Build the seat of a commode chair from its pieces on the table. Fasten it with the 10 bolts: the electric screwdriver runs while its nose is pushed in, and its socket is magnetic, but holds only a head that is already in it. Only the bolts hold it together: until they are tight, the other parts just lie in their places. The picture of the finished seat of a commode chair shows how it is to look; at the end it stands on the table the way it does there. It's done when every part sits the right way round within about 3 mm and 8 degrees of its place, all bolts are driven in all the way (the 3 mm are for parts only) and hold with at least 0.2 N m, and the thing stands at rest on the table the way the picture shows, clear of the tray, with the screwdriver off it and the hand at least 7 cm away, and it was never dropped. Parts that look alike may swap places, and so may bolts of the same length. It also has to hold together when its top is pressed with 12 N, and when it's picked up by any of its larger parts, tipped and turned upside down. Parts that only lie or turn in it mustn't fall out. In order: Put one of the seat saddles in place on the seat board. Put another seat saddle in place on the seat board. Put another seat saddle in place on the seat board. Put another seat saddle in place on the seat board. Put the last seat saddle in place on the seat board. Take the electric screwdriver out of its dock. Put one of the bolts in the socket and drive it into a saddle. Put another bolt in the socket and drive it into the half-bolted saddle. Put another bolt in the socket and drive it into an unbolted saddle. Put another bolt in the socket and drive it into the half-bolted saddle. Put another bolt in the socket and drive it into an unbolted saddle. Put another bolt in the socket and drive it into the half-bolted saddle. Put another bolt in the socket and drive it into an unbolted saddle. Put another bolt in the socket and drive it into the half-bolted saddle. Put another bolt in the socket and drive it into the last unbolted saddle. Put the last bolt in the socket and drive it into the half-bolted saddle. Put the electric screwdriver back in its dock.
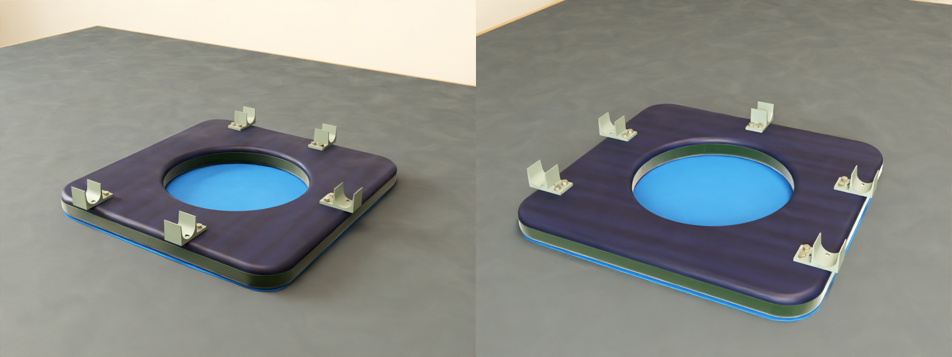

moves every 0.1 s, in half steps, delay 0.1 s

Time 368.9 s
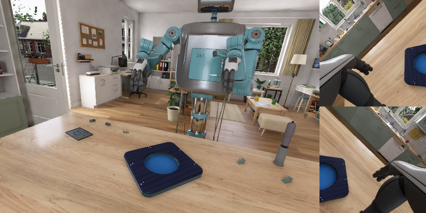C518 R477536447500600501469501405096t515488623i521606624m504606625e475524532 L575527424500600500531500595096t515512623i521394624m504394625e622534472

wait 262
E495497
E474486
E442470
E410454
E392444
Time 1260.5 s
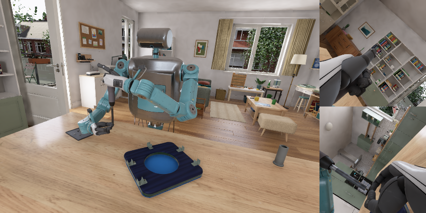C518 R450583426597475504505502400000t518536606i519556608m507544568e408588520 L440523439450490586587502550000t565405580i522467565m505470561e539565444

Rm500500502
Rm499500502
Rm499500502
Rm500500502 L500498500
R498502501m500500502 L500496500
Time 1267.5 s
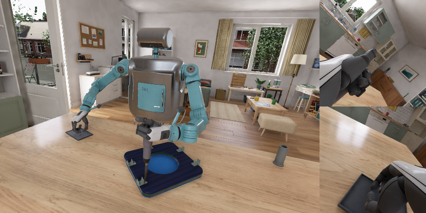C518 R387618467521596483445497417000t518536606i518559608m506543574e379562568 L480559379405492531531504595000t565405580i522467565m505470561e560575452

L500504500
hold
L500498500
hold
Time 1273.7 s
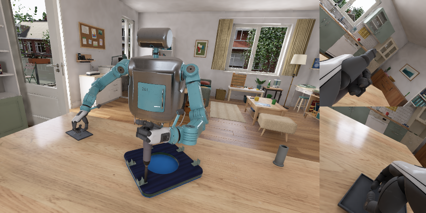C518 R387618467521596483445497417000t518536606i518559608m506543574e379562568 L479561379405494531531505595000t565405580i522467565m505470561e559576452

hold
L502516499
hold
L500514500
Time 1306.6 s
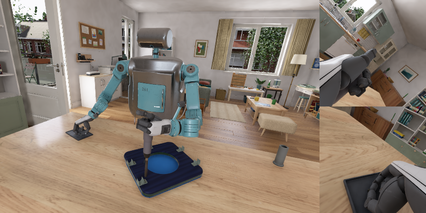C518 R386623467499597474400497495000t518539606i519552608m507544565e396584552 L480553379405492531531504595000t565405580i522467564m505470562e553577453

hold
R500500500
hold
R500498500t500502499
R500494500
R500486500m500500501e492494497
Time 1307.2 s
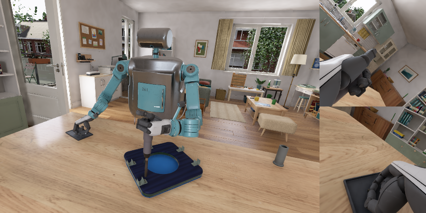C518 R386623467499597474400497495000t518539606i519552608m507544564e396584552 L480553379405492531531504595000t565405580i522467564m505470562e553577453

R500480500i500498499
R500478500
R500482500m500500501
R500486500t500501499m500500502
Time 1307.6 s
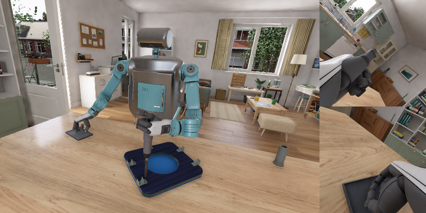C518 R386619467499597474400497495000t518539606i519552608m507544565e394583551 L480553379405492531531504595000t565405580i522467564m505470562e553577453

hold
hold
Rt500502499
hold
hold
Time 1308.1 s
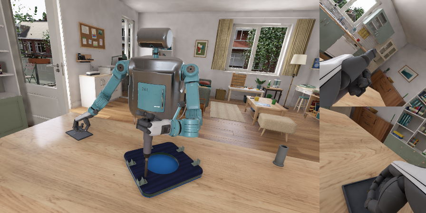C518 R386618467499597474400497495000t518539605i519551608m507544567e394583551 L480553379405492531531504595000t565405580i522467564m505470562e553577453

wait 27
R500496500 L498492501
R500488500 L499482503499502498500
R501476497 L497464503499506498500
R504464494500496500500 L497446503499510498500
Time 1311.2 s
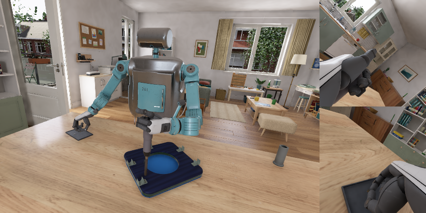C518 R386614466499597474400497495000t518539605i519551608m507544567e394583550 L479548379406492534534504594000t565405580i522467564m505470562e553576452

R509458490500490500500 L492428508499514498500
R513458481500484500500 L490416513500518500500
R519464470500476500500e482488473 L484418524500518500500
R525472458502468499500 L476436535499514498500
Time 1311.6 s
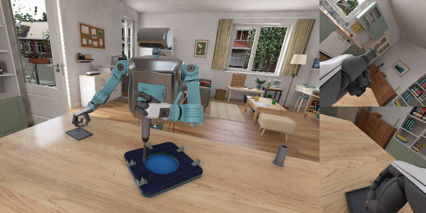C518 R389607462501597474401497484000t518539605i519551608m507544567e391582546 L477533382410492544544504590000t565405580i522467564m505470562e553569446

R527478453500464500500 L463458551499512498500
R530480454499462498500 L452476565500510500500
R530480454499462498500 L446490576500510500500
R527478453500464500500 L442496582500508500500e493524523
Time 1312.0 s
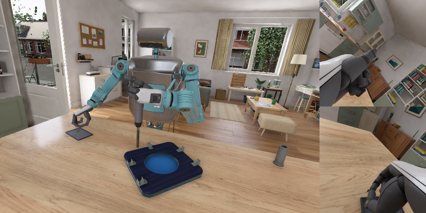C518 R396602451509597476411498455000t518539605i519551608m507544567e389580540 L467528398415492551551504586000t565405580i522467564m505470562e551571447

R528478450500464500500 L441500585500508500500
R529478448499462498500 L443502584499508498500
R528480450497462499500 L442500582499508498500e493516514
R529478457497464497500 L440500581500508500500e497508508
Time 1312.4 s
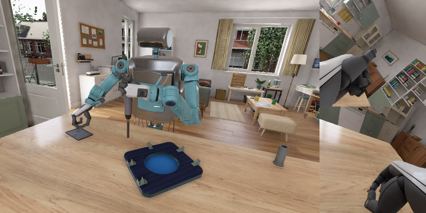C518 R401598442515597479424498435000t518539605i519551608m507544567e387577532 L456528413417492555555504583000t565405580i522467564m505470562e549575452

R532478464495466493500 L441500580500508500500
R534480468491466489500 L444496581499510498500e495498498
R534484472490466487500 L449484573499510498500e492488486
R533484475489468485500 L459466560499512498500e492472473
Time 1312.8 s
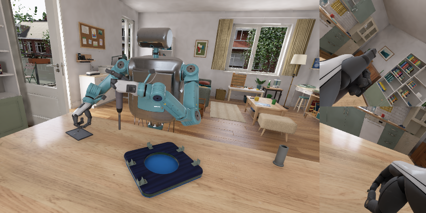C518 R409594435526594479442498418000t518539605i519551608m507544567e385576529 L444527430421492560560503580000t565405580i522467564m505470562e547575452

R533484477488468483500 L468444542499514498500e486458463
R535484476489468481500 L480426524499516498500e486438449
R535486476491468480500 L488418512500518500500e488430448
R534488474493468479500 L494422507500516500500
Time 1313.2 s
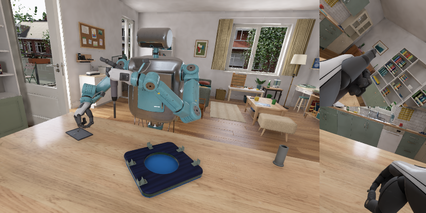C518 R418590429545587482466498406000t518539605i519551608m507544567e384574527 L439511437429491570570503571000t565405580i522467564m505470562e544564442

R535488476494470481500 L496436506499512498500e492444466
R534490478493472479500 L498456505499508498500e500454474
R531490482494474476500 L501476502
R528490485495478474500 L501490502
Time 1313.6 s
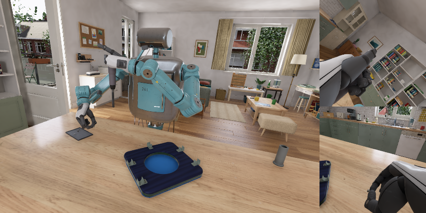C518 R425588425559580488483498401000t518539605i519551608m507544567e385573523 L439503438433491574574502567000t565405580i522467564m505470562e543555437

R526492491495484469500
R523496497495490465500 L500498500
R522498501497494462500 L500498500
R521500502497494464500
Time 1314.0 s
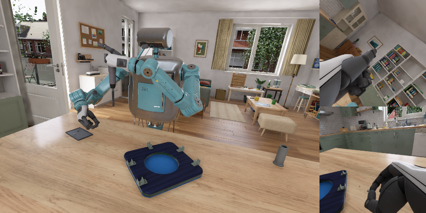C518 R431586424580560492492498400000t518539605i519551608m507544567e388576522 L439503438433491574574503567000t565405580i522467564m505470562e543555437

R523502503497494464500
R523500503497496462500
R525500502498496461500
R524500500499494463500
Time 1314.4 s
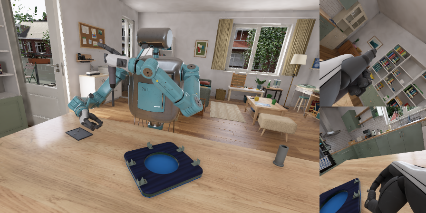C518 R437585424593536495495498400000t518539605i519551608m507544567e395581523 L439503438433491574574503568000t565405580i522467564m505470562e543555437

R524502500499494463500
R527502501499494463500
R528502503499494463500t501502500
R528502503499494463500
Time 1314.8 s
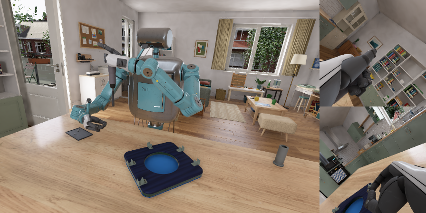C518 R442584425599513499499498400000t518539605i519551608m507544567e403586521 L439503438433491574574503568000t565405580i522467564m505470562e543555437

R527500501499494463500
R527502501499494463500
R524502500500494465500t500502499
R524502500502496469500e528508490
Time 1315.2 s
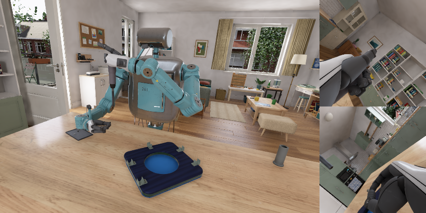C518 R448584425599483503503497400000t518539606i519551608m507544567e412589519 L439503438433491574574503568000t565405580i522467564m505470562e543555437

R520500500502496475500
R512500501502498484500e505500496
R506498499500498491500
hold
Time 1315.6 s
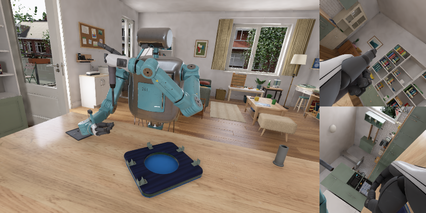C518 R450583425596473505504498400000t518539606i519552608m507544567e414590518 L439503438433491574574503568000t565405580i522467564m505470562e543555437

hold
hold
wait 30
Ri500499500
hold
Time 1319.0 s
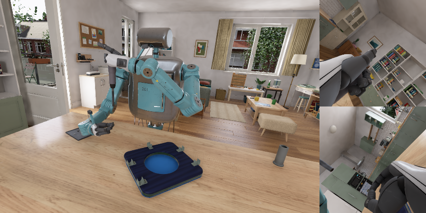C518 R450583425596473505504498400000t518539606i519552608m507544567e415590518 L439503438433491574574503568000t565405580i522467564m505470562e543555437

Ri500498499
hold
hold
Rt500503498
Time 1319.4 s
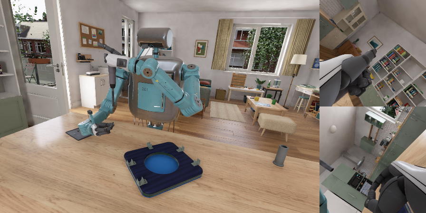C518 R450583425596473505504498400000t518539606i519552608m507544567e415590518 L439503438433491574574503568000t565405580i522467564m505470562e543555437

hold
hold
hold
hold
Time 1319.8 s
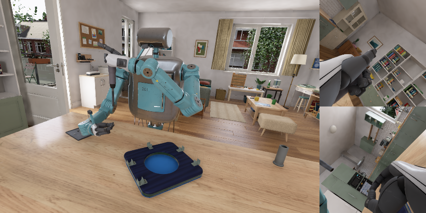C518 R450583425596473505504498400000t518540606i519552608m507544567e415590518 L439503438433491574574503568000t565405580i522467564m505470562e543555437

hold
hold
hold
hold
hold
hold
Rt500502499
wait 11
L500504500497502499500
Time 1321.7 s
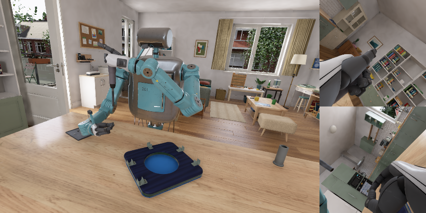C518 R450583425596473505504498400000t518540606i519552608m507544567e415590518 L439503438433491574574503567000t565405580i522467564m505470562e543555437

L501516502497506499500
L502536504497510499500
L500558504497516497500
L501568506497518497500
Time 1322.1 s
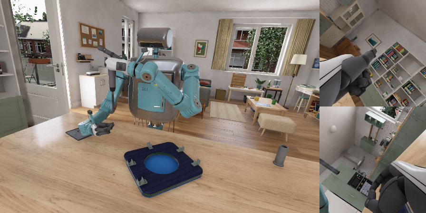C518 R450583425596473505504498400000t518540606i519552608m507544567e415589518 L439510439438493578578503562000t565405580i522467564m505470562e542559440

Rt501502499 L501566506496514500500
L502552505496510500500
L502532504
L503514501
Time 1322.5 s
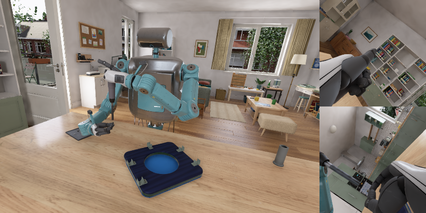C518 R450583425596473505504498400000t518540606i519552608m507544567e415590518 L440521440444494583583504556000t565405580i522467564m505470562e541565443

hold
hold
hold
hold
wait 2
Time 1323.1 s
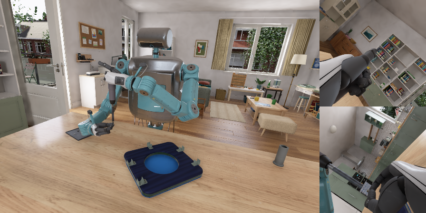C518 R450583425596473505504498400000t518540606i519552608m507544567e415589518 L440522440444494583583504556000t565405580i522467564m505470562e541565444

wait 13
Ri501497498
hold
hold
hold
hold
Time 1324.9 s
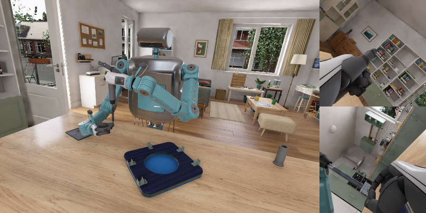C518 R450583425596473505504498400000t518540606i520552608m507544567e415590518 L440522440444494583583504556000t565405580i522467564m505470562e541565444

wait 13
Rt500502500
hold
hold
Rt500502499
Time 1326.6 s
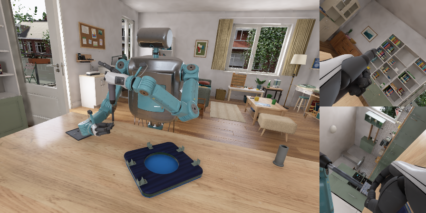C518 R450583425596473505504498400000t518540606i520551608m507544567e415590518 L440522440444494583583504556000t565405580i522467564m505470562e541565444

hold
hold
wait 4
L500502500
L501506502
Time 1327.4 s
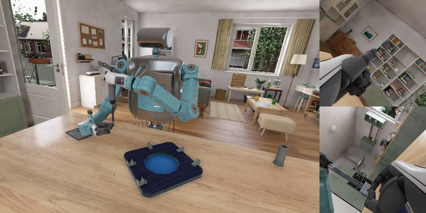C518 R450583425596473505504498400000t518540606i520551608m507544567e415589518 L440522440444494583583504556000t565405580i522467564m505470562e541565444

L501508502
Ri500498499 L500508500
L500506500
L500504500
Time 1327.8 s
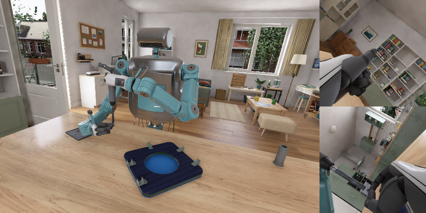C518 R450583425596473505504498400000t518540606i519552608m507544567e415590518 L440524440444494583583504556000t565405580i522467564m505470562e541566444

L500504500
hold
L500502500
hold
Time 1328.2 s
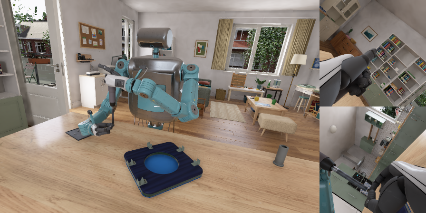C518 R450583425596473505504498400000t518540606i519552608m507544567e415589518 L440525440444494583583504556000t565405580i522467564m505470562e541566445

L497500499499494498500
L497500497499488498500
L495500498499484498500e518502496
L495498498498486501500
